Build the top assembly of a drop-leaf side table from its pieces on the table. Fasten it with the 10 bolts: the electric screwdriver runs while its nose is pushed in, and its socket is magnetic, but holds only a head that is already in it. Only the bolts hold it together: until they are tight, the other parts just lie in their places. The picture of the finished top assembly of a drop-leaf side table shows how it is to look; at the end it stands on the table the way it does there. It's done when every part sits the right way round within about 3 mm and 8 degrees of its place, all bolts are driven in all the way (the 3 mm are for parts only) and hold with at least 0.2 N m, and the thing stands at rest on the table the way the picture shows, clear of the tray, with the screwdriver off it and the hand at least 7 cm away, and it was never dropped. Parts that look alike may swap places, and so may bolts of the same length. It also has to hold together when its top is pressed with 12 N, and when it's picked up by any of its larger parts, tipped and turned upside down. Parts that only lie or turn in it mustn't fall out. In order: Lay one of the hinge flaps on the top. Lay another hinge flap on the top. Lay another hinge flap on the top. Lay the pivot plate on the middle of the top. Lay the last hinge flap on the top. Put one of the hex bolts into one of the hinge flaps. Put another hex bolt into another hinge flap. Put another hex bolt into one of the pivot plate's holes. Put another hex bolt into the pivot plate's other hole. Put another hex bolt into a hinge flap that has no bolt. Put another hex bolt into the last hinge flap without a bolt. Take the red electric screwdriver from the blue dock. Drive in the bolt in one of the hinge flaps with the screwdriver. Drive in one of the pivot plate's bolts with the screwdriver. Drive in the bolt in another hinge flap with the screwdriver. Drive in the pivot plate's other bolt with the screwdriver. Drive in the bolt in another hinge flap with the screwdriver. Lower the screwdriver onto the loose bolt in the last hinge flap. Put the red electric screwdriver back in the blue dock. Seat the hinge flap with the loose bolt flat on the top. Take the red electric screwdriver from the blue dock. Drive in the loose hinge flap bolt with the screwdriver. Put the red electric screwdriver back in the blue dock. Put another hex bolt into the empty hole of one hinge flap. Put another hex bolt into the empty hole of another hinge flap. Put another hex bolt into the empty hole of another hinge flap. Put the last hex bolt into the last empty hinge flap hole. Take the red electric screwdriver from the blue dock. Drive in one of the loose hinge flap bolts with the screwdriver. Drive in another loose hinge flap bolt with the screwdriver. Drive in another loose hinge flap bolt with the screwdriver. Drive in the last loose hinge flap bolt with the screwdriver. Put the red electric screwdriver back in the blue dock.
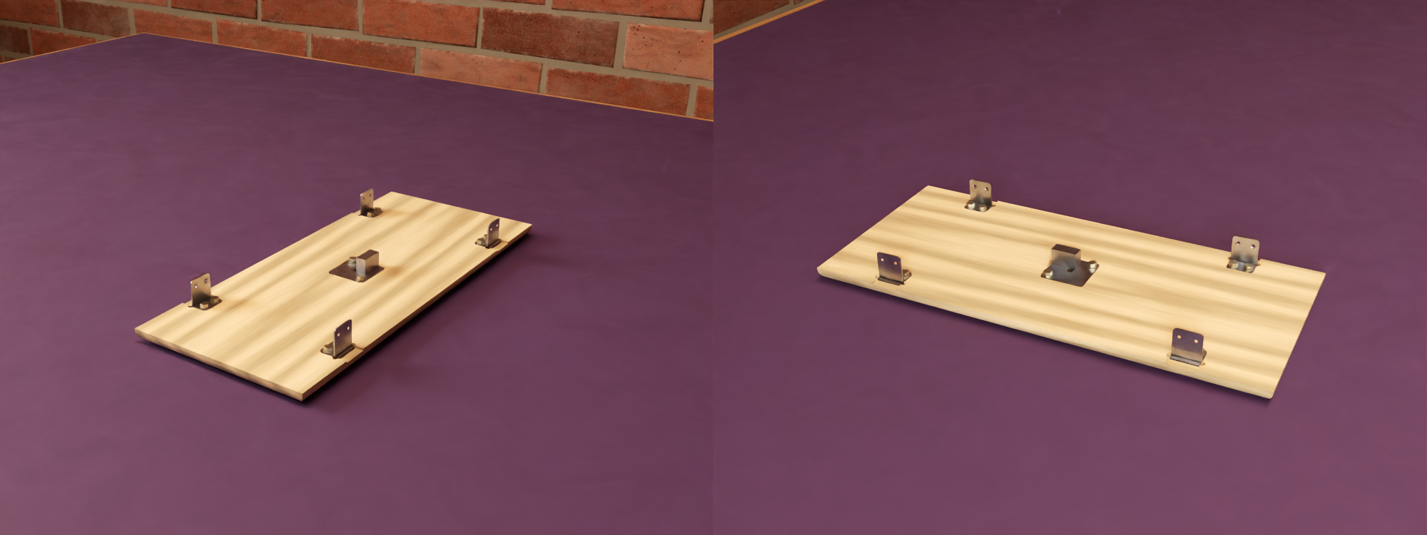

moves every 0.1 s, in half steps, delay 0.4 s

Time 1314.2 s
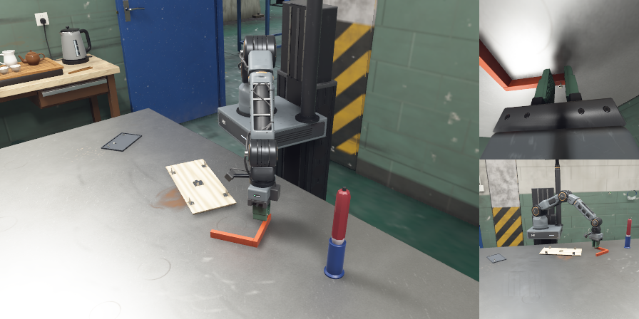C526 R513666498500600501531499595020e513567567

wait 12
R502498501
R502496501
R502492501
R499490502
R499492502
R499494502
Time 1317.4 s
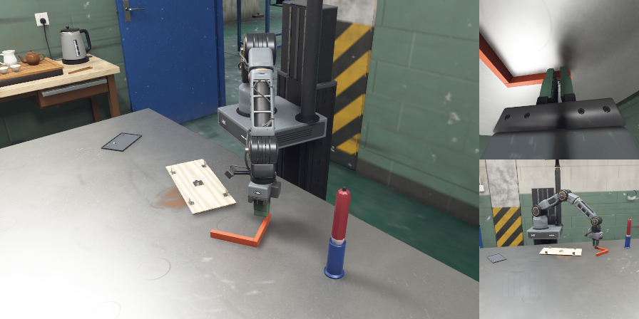C526 R513664498500600501531499595009e514566568

hold
hold
hold
hold
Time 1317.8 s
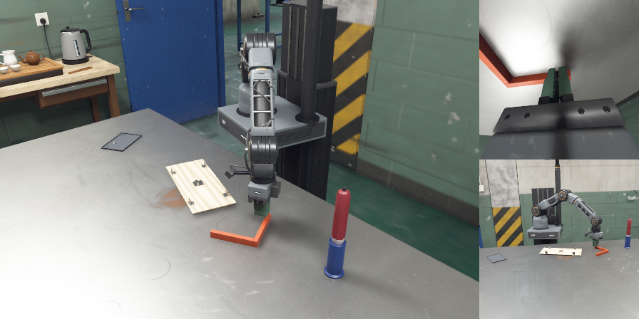C526 R513664498500600501531499595005e514566568

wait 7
R497494501
R497486501
R486480512500512500500
R467480532500528500500
R451488547500544500500
R441496556500554500500
R434500561500558500500
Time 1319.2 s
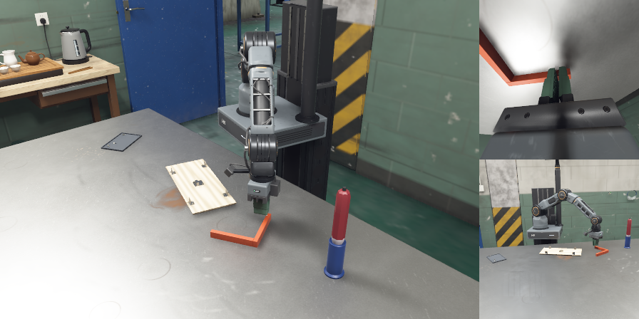C526 R513662498500600501532499595005e513565568

R431500566500560500500
R429498567501560498500
R431498566501560498500
R433500565502562501500
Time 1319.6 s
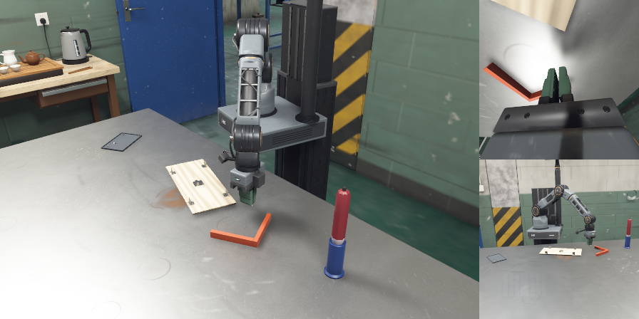C526 R499660510500600500567500574005e507555575

R436502564502560501500
R436500564500560500500
R434498563500560500500
R430498563502560501500
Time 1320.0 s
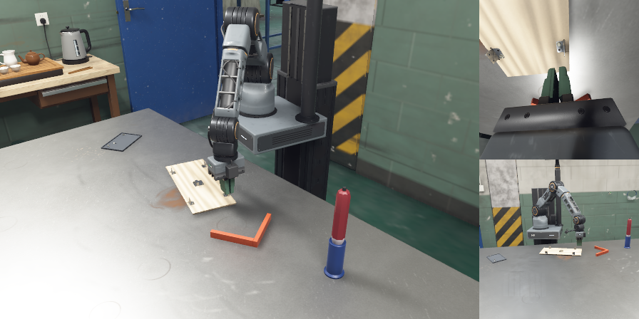C526 R484660525501600500593499537005e499548581

R428498562502560501500
R428498562500560500500
R430496563500560500500
R433498565502560501500
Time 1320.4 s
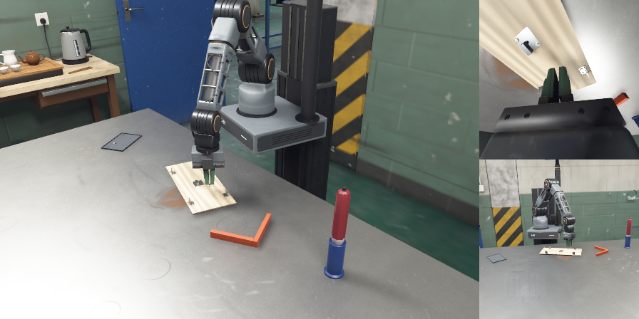C526 R472659537501600500600499498005e493545586

R433500565502560501500
R434498563501558503500
R440496557500552500500
R454498545500540500500
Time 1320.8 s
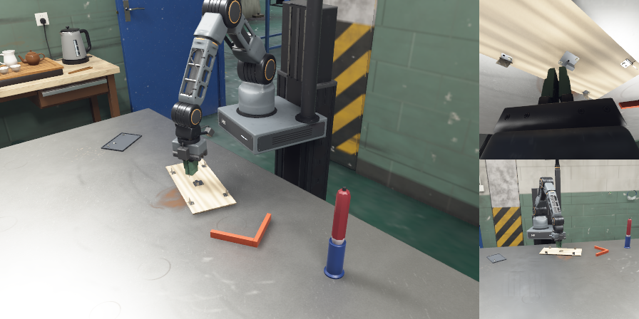C526 R455659553501600500586499449005e484541595

R470500526502526501500
R486500512502512501500
R495500504500504500500
hold
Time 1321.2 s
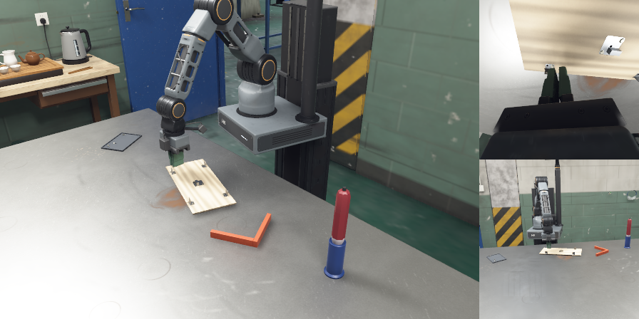C526 R444658564501600499563499422005e479541600

R500500500
hold
hold
hold
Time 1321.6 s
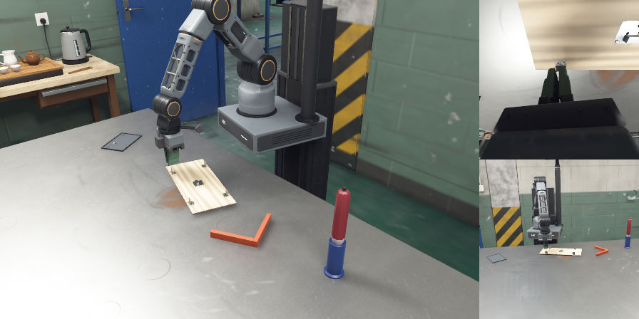C526 R441659567500600500556500417005e477541602

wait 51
R501500503
R506502506
R512504512
R517510515
R515518514
R508524507
R501524503
R499518502
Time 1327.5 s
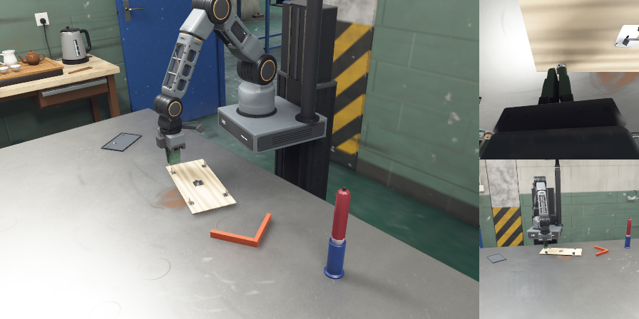C526 R443659568500600500556500417005e477540603

R499510502
R500504500
hold
R500500500
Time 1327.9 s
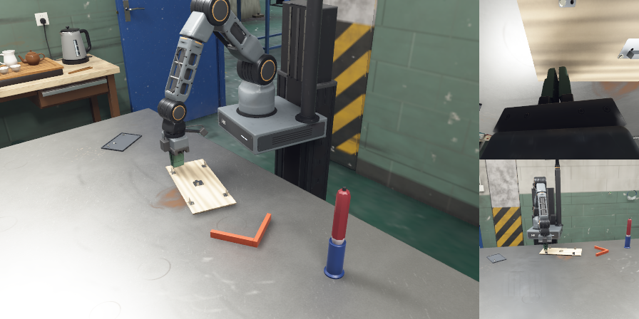C526 R444664570500600500556500417005e476542601

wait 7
R501500498
R501502498
R501502498
R501502498
R501504498
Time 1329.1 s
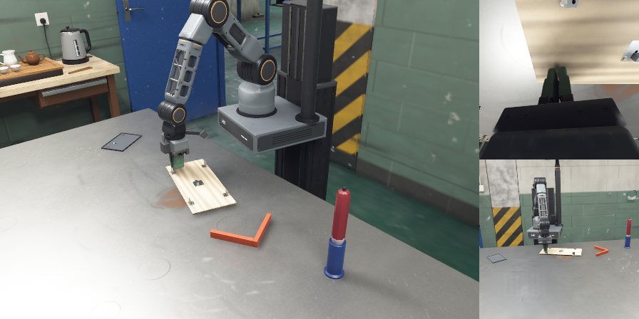C526 R444665570500600500556500417005e475543601

R501506498
R501506498
R501504498
R501506498
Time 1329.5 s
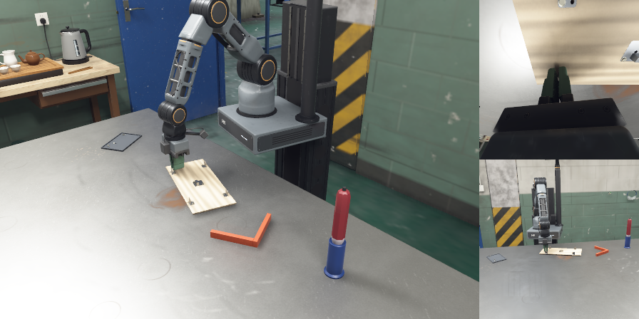C526 R444665569500600500556500417005e475543600

R501506498
R501506498
R501506498
R500500500
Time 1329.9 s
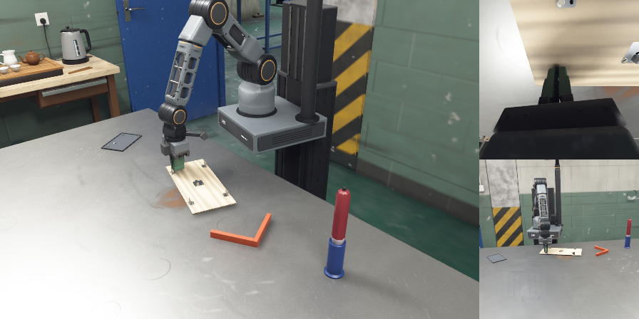C526 R444666569500600500556500417005e475544600

hold
hold
hold
hold
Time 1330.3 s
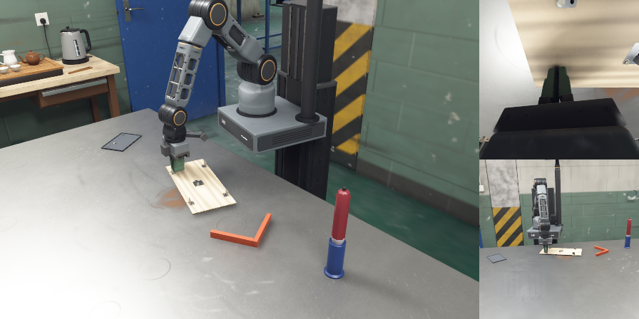C526 R444667569500600500556500417005e474544599

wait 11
R501500498
hold
R500502500
hold
hold
R499502497
R501502498
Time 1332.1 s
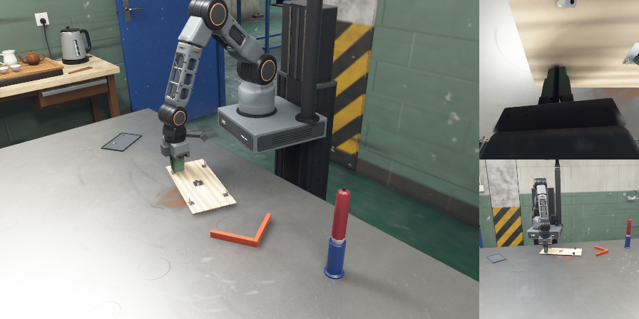C526 R444667569500600500556500417005e474544599

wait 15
R501500498
R501500498500500500515
R500500500500500500505
hold
hold
hold
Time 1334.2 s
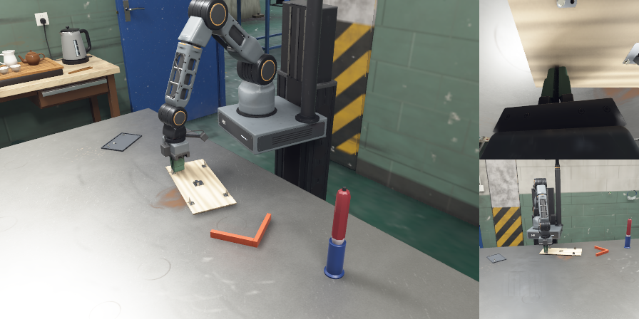C526 R444667569500600500556500417005e475544599

hold
hold
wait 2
R500492500
R500482500
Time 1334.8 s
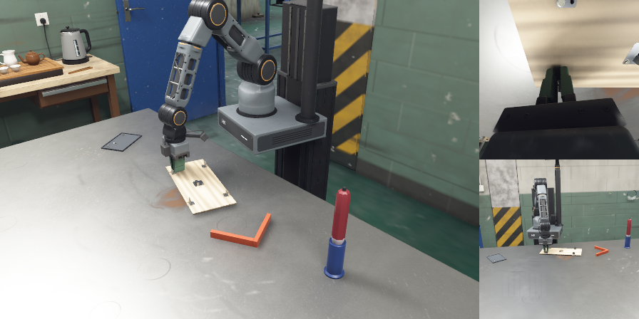C526 R444667569500600500556500417010e474544599

R500474500
R498472499
R498480499
hold
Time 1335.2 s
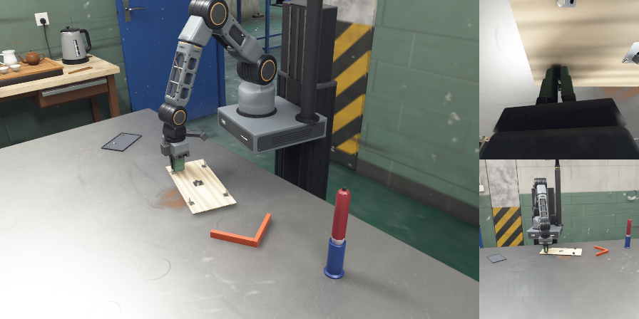C526 R444666569500600500556500417010e475544600

hold
hold
hold
hold
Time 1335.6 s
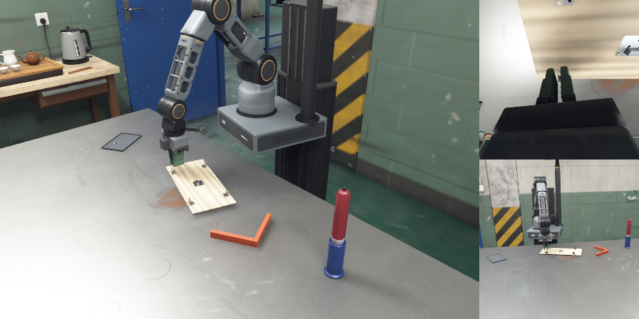C526 R444661569500600500556500417010e477541602

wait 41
R500496500
R502488501
R499480506500506500500
R487476513501524498500
R474478524502542497500
R464488532500556496500
R460496539500564496500
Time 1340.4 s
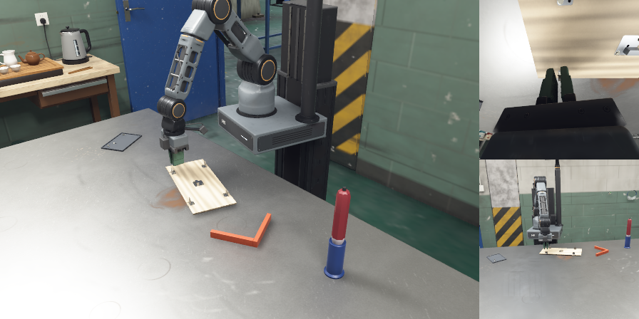C526 R444660569500600500556500417010e478539603

R458502543501566494500
R458504543501568494500
R457504542500568496500
R456504539500568496500
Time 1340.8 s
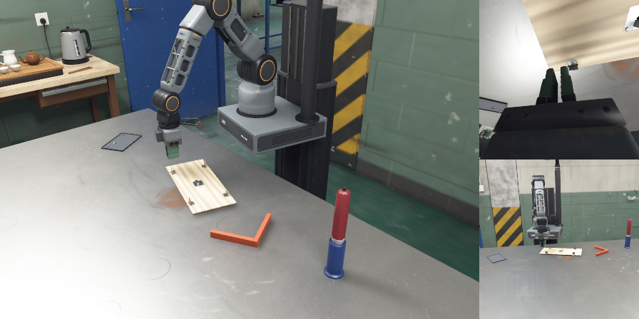C526 R440656574502600500531500405010e477538607

R457504537500566496500
R458506535498566496500
R457504537498566496500
R454504538498566496500
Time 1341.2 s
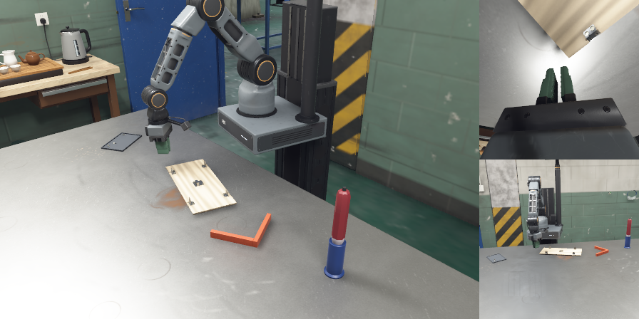C526 R430657584506600498474500403010e469540612

R452504541497568498500
R454506542495568497500
R453504540494566499500
R453506540496566500500
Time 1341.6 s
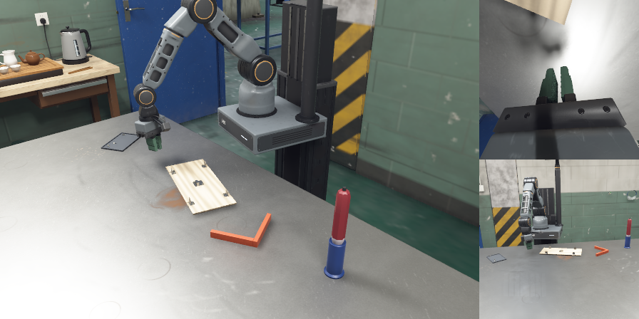C526 R422658591508600494436501424010e465542616

R455506541496568500500
R457506542496568500500
R455506541495568501500
R454508538495566501500
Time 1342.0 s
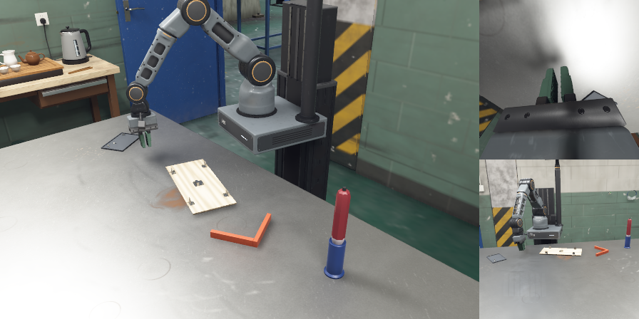C526 R410659600504599486404500471010e459545624

R454508538496566502500
R451504539496566502500
R450504540496568502500
R450504540495566504500
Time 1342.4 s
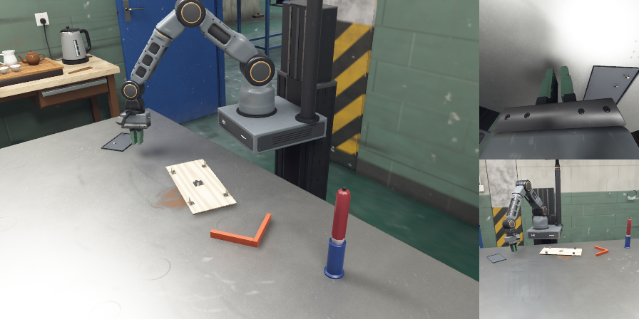C526 R400660609496598482402500522010e456547629

R452504541497568505500
R458504540498566503500
R461504537498562503500
R467506532500552504500
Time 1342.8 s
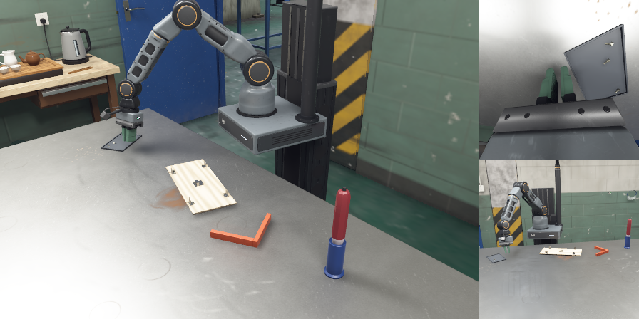C526 R390662617486598484425500566010e452550633

R478504522500536504500
R487502513501522503500
hold
R499500502500502500500
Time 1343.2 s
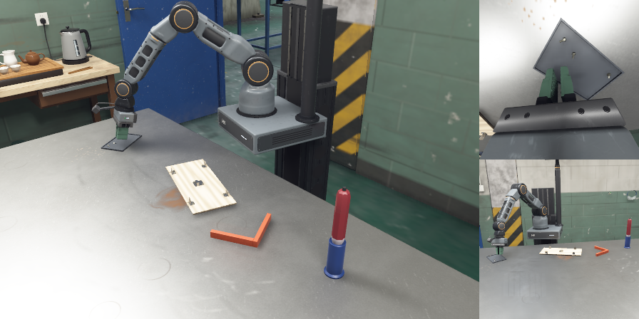C526 R380663625477597491463500593010e450553635

hold
hold
hold
hold
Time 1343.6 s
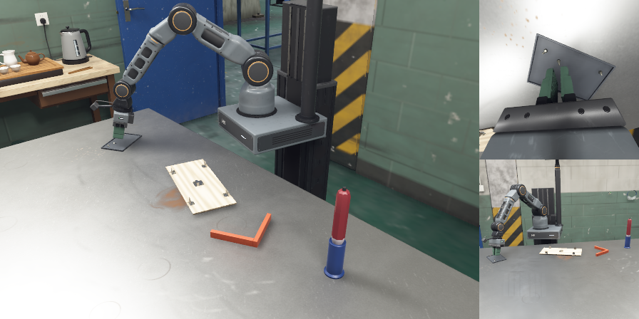C526 R378663628475597494477500597010e450554635

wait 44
R500498500
R500492500
R503484499500498500500
R502482497500482500500
R499484495500460500500
R497488493500444500500
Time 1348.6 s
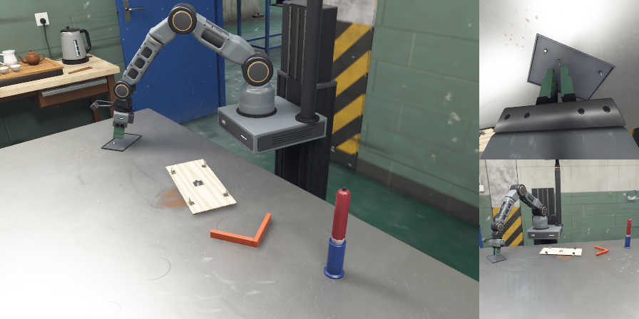C526 R378663628475597494477500597010e450554635

R500494493500436500500
R500498493500434500500
R500498493500432500500
R500498493500432500500
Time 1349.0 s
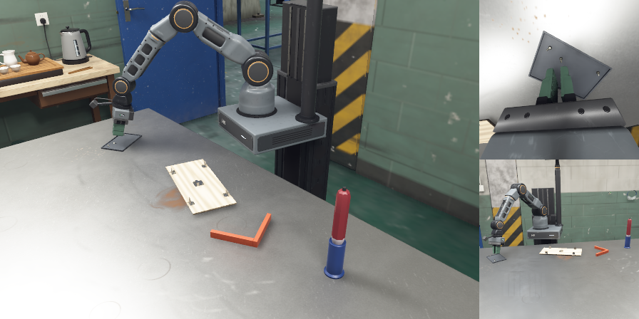C526 R378659627477597489458500591010e451552636

R500500493500432500500
R499500495498432499500
R500502496498434499500
R503502495500434500500
